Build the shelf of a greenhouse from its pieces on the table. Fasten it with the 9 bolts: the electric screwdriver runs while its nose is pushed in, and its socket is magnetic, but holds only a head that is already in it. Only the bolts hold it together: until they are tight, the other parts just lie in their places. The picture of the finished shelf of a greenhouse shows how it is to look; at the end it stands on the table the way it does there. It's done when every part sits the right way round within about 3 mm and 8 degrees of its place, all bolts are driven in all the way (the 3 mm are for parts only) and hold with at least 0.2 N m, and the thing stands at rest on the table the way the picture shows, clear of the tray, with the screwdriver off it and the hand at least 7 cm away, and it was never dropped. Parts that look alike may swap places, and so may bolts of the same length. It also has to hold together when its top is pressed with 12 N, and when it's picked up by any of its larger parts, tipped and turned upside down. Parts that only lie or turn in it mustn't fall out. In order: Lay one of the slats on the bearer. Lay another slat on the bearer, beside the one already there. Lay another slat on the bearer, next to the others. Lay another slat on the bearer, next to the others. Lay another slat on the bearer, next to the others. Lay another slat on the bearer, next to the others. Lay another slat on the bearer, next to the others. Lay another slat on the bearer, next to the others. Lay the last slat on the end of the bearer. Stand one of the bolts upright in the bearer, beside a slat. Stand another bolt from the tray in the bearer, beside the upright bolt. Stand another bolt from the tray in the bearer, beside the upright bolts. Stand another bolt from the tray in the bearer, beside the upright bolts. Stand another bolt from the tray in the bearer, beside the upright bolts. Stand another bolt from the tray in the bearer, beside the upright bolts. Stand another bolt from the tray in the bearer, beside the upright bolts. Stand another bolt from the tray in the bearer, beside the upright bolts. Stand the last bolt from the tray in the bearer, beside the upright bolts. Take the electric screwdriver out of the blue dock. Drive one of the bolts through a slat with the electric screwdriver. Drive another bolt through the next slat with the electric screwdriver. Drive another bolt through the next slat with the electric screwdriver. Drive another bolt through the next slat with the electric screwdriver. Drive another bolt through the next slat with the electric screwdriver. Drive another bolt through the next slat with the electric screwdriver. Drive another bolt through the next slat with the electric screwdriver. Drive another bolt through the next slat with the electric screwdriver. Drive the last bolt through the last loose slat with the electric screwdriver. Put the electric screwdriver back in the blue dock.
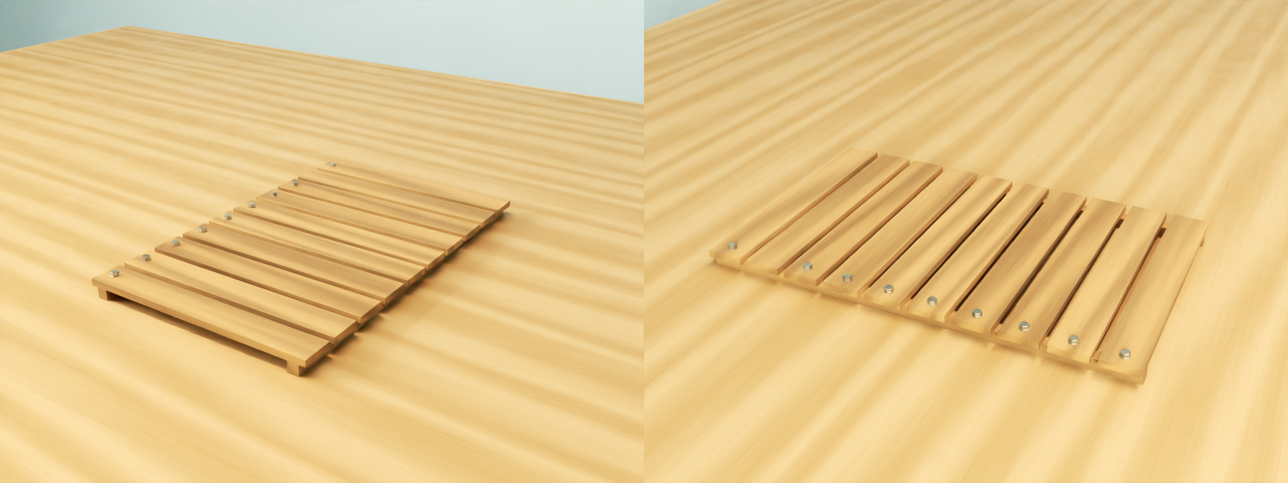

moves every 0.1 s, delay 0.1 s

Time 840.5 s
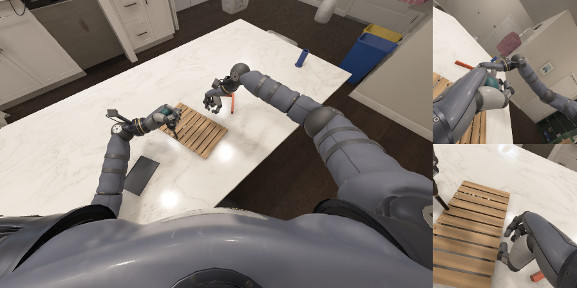C562 R494635362487592462428518568004t518533607i518561608m507544574r490541566l479539560e577587312 L471605329595499469469509405000t536435602i520463570m505465569r491470565l479470563e414627243

hold
hold
hold
hold
Ll499489483
Lr499490487
hold
hold
hold
hold
Lt497495497m500490487
Lr499489487
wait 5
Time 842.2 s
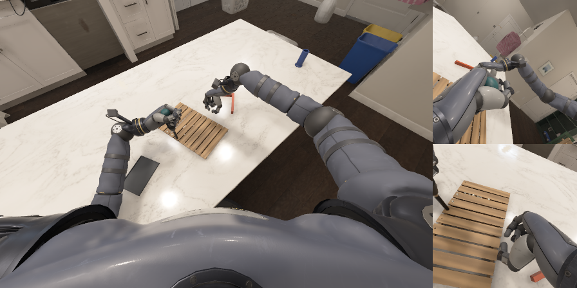C562 R494635362487592462428518568004t518533607i518561608m506544574r490541566l479539560e577587312 L471605329595499469469509405000t535435602i520463570m505465569r491469565l478471563e414627243

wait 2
Lt498495497r499489488
L500503504496500498500
L499502511492500498500
L500501518487500499500
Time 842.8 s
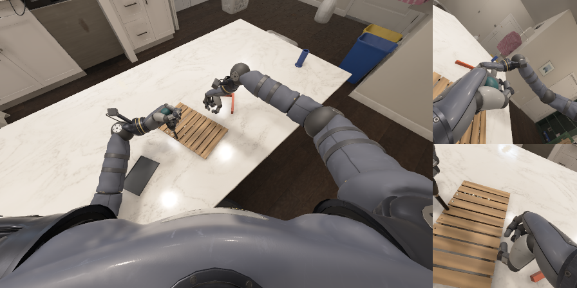C562 R494635362487592462428518568004t518533607i518561608m507544574r490541566l479539560e577587312 L471605330595498469469506405000t535435602i520463570m505465569r491469566l478471563e414627244

L500502524484500500500
L500504527482500500500r499490486
L501507528481499500500t499495497
L501509526482499500500
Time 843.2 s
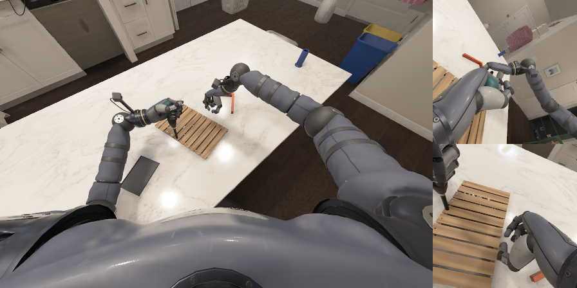C562 R494635362487592462428518568004t518533607i518561608m506544574r490541566l479539560e577587312 L471605341595491471469482407000t535435602i520463570m505465569r491468566l478471563e410623254

L501509522484499500500
L500507515489500500500r499491485l500488483
L500504507494500500500
L499500502
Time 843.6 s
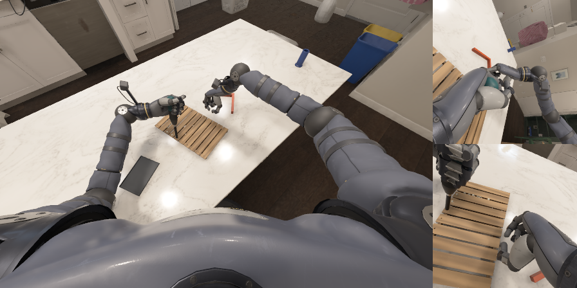C562 R494635362487592462428518568004t518533607i518561608m507544574r490541566l479539560e577587312 L471606347595487472469467411000t536435602i520463570m505465569r491469566l479471563e409621260

L499499500
L499498499
L500497499
L500495500
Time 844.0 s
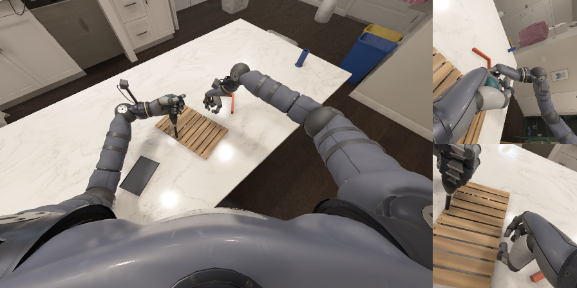C562 R494635362487592462428518568004t518533607i518561608m506544574r490541566l479539560e577587311 L471606348595487472469466411000t536435602i520463570m505465569r491469566l479471563e409621260

L500494500501500500500r499491485
L501494502503500501500
L502494505507500502500
L503494508512500503500
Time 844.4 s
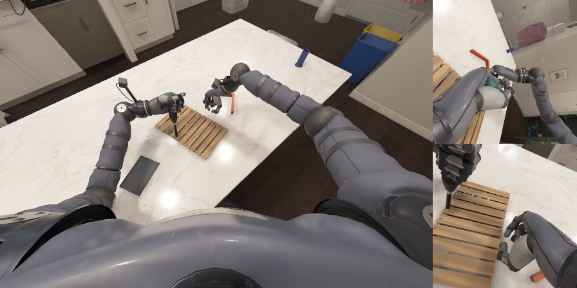C562 R494635362487592462428518568004t518533607i518561608m506544574r490541566l479539560e578587312 L472604348595488472470469410000t536435602i520463570m505465569r491469566l479471563e410621261

L504495510516501504500r499491485
L505496512519501505500i501492485l499489483
L506497514521501505500t498494497
L506498513520501505500
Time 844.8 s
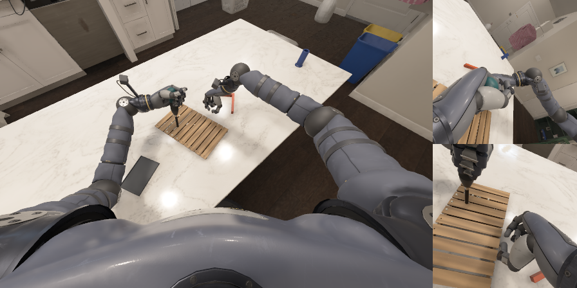C562 R494635362487592462428518568004t518533607i518561608m506544574r490541566l479539560e577587312 L474603354595502469469494405000t536435602i520463570m505465569r491470565l478471563e414620268

L505500510517501504500r499490486
L503501507513501503500
L502502504508500502500
L501503502504500502500
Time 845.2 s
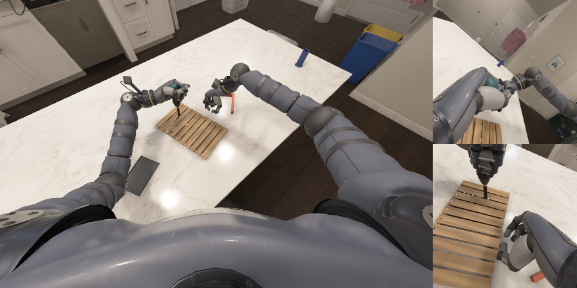C562 R494635362487592462428518568004t518533607i518561608m507544574r490541566l479539560e577587312 L475603357594511469468511406000t536435602i520463570m505465569r491470565l478471563e417620272

L500503500
hold
hold
hold
Lr499490487
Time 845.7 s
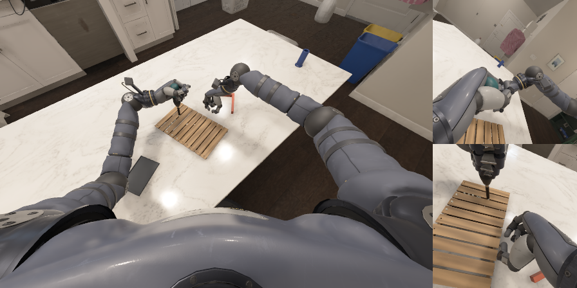C562 R494635362487592462428518568004t518533607i518561608m507544574r490541566l479539560e578587312 L475604357594513469468512406000t536435602i520463570m505465569r491470565l478471563e417620272

Li502492485
hold
hold
hold
Lr499489487
hold
hold
hold
hold
Lt497494496i501492485
hold
hold
Lm500491487r499489488
Ll500488483
hold
hold
Lt498495496
hold
Lr499490486
hold
hold
hold
hold
Lt499495498r499491485
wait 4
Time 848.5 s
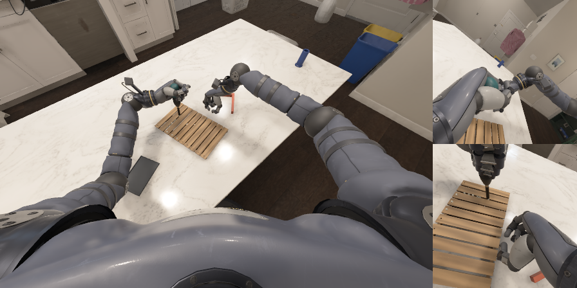C562 R494635362487592462428518568004t518533607i518561608m507544574r490541566l479539560e577587312 L475604357594513469468512406000t536435602i520463570m506465569r491469565l479470563e417620272

hold
Ll499489484
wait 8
Lr499490487
hold
Lt498494496
hold
L499502500
L499504501i502492485
hold
hold
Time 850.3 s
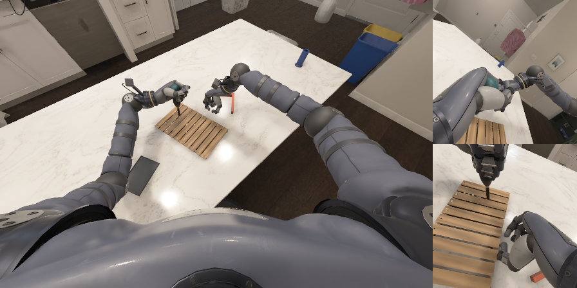C562 R494635362487592462428518568004t518533607i518561608m506544574r490541566l479539560e577587312 L475606358594513469468512406000t536435602i520463570m506465569r491469565l478471563e418620272

Lr499489487
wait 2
L500500500
L500501500i501492485r499489488
L500503501
L501503500
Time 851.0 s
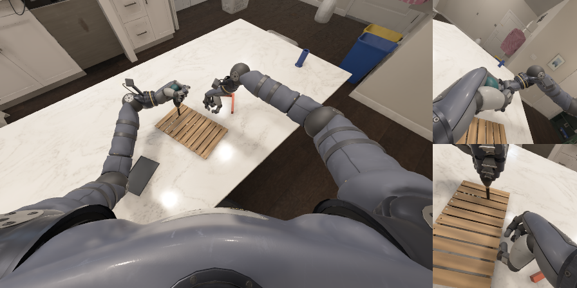C562 R494635362487592462428518568004t518533607i518561608m507544574r490541566l479539560e577587312 L475606358594513469468512406000t536435602i520463570m506465569r491469565l478471563e418620272

L501503500
L501505500
L501507500
L500508500r499490486
